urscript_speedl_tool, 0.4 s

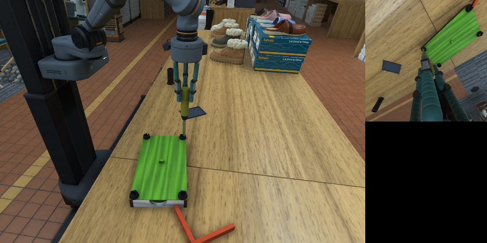R 16 382 711, 0 100 -1, 1 -1 -100, 34. Base. Camera 610, 1 57 82, 100 -2 0

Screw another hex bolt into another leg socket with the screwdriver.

speedl(in_tool([-0.004, 0.000, 0.006, 0.00, 0.00, 0.00]), a=5)
rq_move(206)
set_base([0.000, 0.000, 0.000])
